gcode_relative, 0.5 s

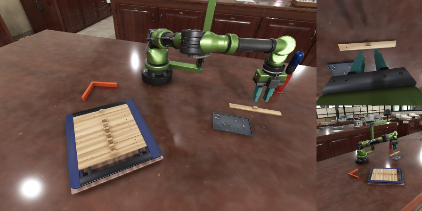R 123 493 74, -2 8 -100, -20 98 8, 31. Camera 785 231 508, -72 -20 -66, -29 96 2

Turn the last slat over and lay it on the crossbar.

G91 G1 X-4.5 Y-0.1 Z0.9 A-4.0 B-0.9 C-6.8 S31.2
